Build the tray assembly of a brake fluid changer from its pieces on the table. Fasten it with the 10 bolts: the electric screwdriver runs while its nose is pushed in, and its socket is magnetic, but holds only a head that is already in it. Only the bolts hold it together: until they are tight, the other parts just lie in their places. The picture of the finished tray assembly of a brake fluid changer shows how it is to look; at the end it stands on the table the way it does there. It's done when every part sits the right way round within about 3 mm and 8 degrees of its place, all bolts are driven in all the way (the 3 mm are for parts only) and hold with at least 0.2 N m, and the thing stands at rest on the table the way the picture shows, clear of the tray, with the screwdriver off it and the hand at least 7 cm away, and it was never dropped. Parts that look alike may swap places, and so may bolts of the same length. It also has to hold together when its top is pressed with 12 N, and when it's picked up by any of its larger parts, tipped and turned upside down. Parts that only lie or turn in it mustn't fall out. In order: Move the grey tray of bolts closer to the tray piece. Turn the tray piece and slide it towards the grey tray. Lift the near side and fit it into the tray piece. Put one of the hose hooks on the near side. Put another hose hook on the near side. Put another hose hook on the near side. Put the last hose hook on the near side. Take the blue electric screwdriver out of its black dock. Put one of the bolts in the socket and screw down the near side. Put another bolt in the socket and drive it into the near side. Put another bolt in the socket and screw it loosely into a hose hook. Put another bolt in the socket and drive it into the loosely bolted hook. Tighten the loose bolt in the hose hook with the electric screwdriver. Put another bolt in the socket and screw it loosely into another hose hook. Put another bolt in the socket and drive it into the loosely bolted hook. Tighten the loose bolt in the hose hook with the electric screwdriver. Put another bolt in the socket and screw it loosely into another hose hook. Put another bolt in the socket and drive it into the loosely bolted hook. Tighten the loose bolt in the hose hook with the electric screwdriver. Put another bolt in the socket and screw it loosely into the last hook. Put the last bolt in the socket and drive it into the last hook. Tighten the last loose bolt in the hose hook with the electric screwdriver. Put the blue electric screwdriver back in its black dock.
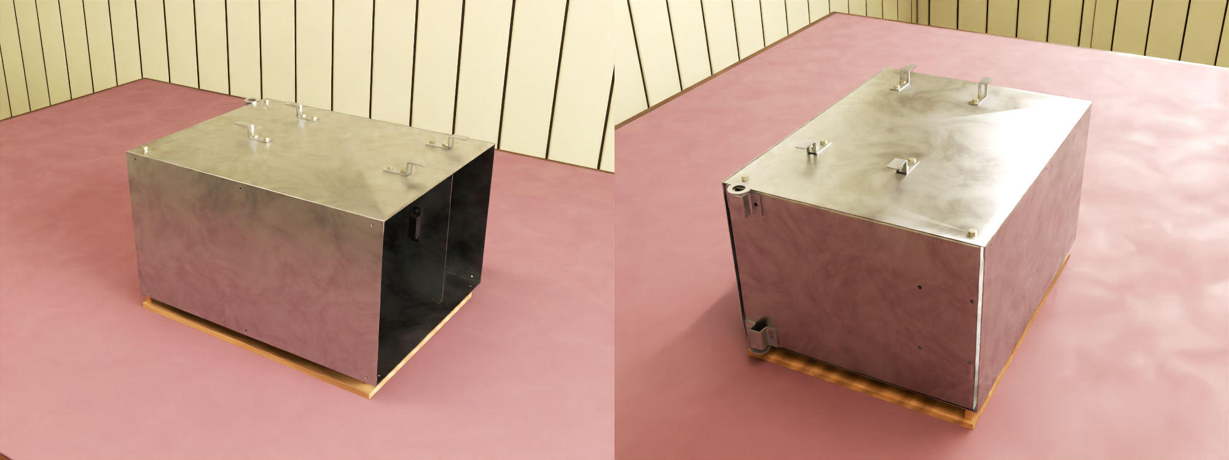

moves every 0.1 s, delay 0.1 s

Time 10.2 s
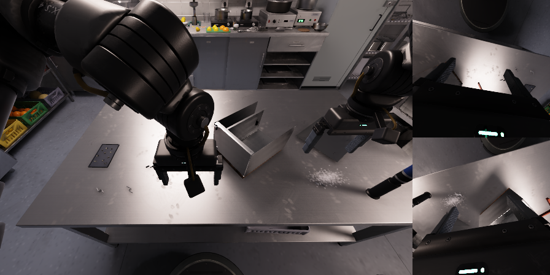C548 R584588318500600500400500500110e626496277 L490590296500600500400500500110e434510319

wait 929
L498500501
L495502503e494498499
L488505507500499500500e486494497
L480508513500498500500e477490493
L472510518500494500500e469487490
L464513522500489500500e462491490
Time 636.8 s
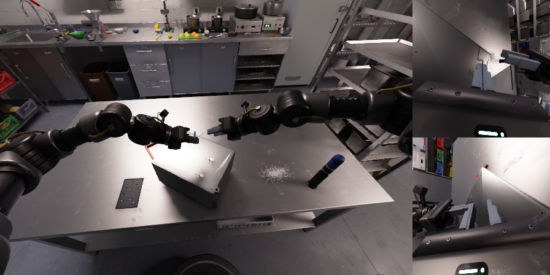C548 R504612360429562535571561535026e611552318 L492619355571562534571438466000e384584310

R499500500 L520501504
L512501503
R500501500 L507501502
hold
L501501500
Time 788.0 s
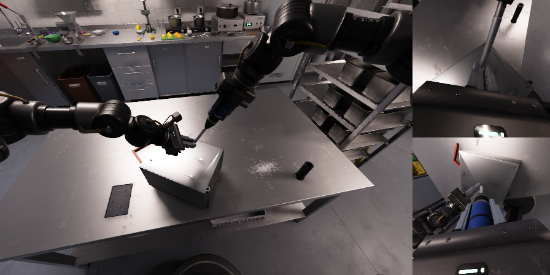C548 R507585352450587500587550500037e595523319 L487620352564567536533518407012e383556315

R501497500 L499501499
R502495500 L497502499
R503492496500500499500 L490502497
R502489489 L481500494499499500500
R498490479500500496500 L470498489495495499500
R493494468500500491500e487480496 L460496485489490498500e470490477
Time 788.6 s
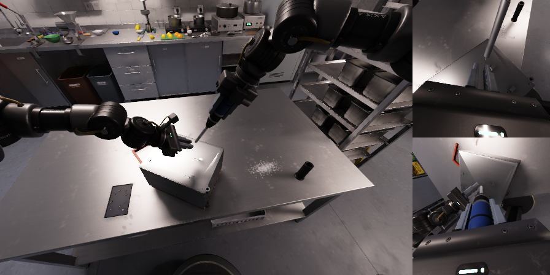C548 R507582350451587500587549500037e596520317 L481621351564568536534517407012e377556310

R488500460500500486500 L455498482483484496500
R484506456500500482500 L453503480477477495500
R483511456500500479500 L453508480473472495500
R484513457500500478500 L456511482472469496500
R486515460500500480500 L459513484472468496500e484492482
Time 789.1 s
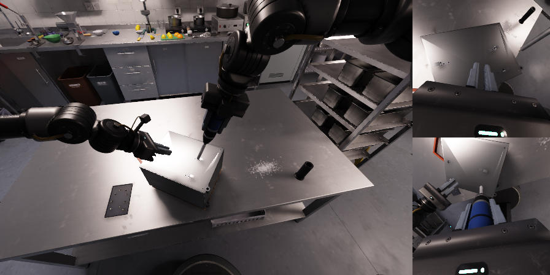C548 R502584332475597500597525500037e580510318 L461621343558575533561487422012e365553300

R488516464500500484500e447490496 L463513484473467497503
R491516472500500489500 L465514484474466497500e489495486
R495514481499500494500e476505497 L467515484475465498500
R497507491 L467513487477464499497e492496489
R499506495 L469517486477464499500
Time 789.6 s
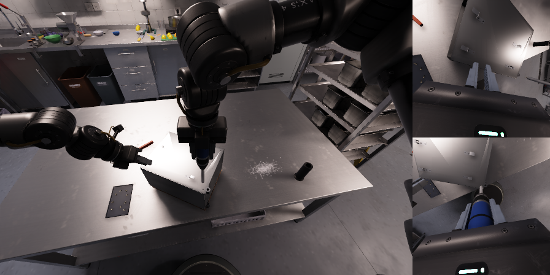C548 R496593316500600500600500500037e557507317 L442629335546585526589458481015e358552291

R499500499500500500500 L470515487479463500500
R500501498 L470518485480462501500
L470517486481462501504
L470519486482461501500e497501495
Re500501498 L470521486484461502500
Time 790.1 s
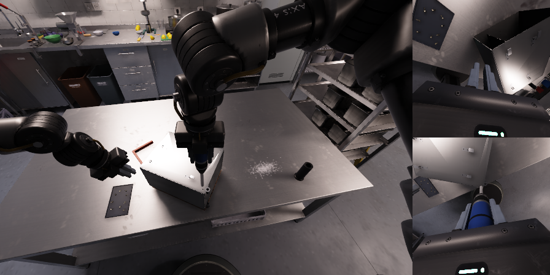C548 R496595315500600500600500500037e555508318 L425639327530594517573466559009e354553286

L470523486485460503500e498504497
L471525486486460504500
L471524487487459505500
L471530485488459505500
R500499500 L472533486490458506500
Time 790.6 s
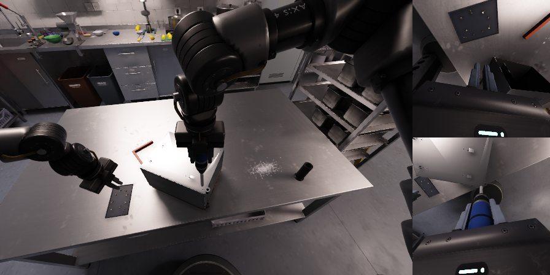C548 R496595315500600499600500500037e555508318 L411650321517598509523487597009e353556285

L473537487491460506500
L475541489493463506500e505517507
L479542491495470506500
L484539493497478505500
L490531495498487503500
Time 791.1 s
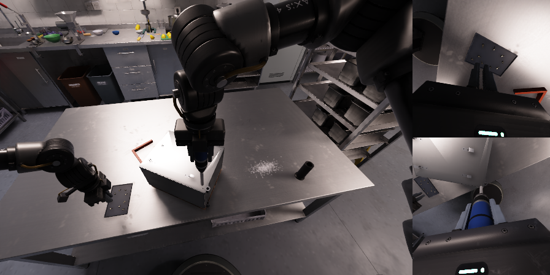C548 R496592315500600499600500500037e556506317 L397668315502600501455500589009e355564287

L494525496499494501500
L498516499
L499509499
L500504499
hold
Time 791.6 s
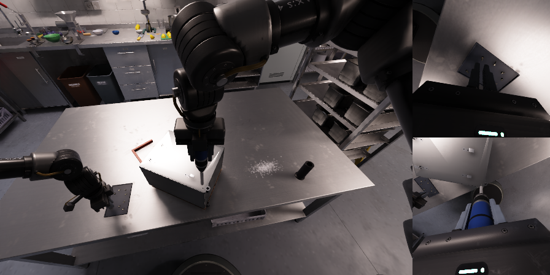C548 R496593315500600499600500500037e555506317 L395678314501600499448501585009e356569287

L500500500
hold
hold
hold
hold
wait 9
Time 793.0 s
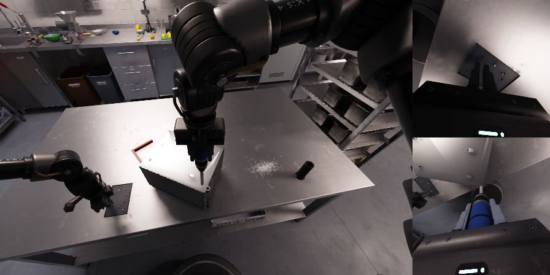C548 R496593315500600499600500500037e555506317 L395679314501600500448501585009e356569287

hold
hold
hold
hold
hold
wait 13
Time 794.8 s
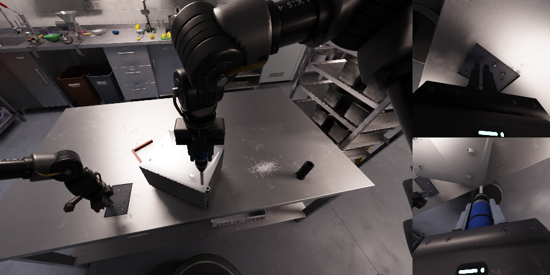C548 R496593315500600499600500500037e555506317 L395679314501600500448501585009e356569287

hold
hold
hold
hold
hold
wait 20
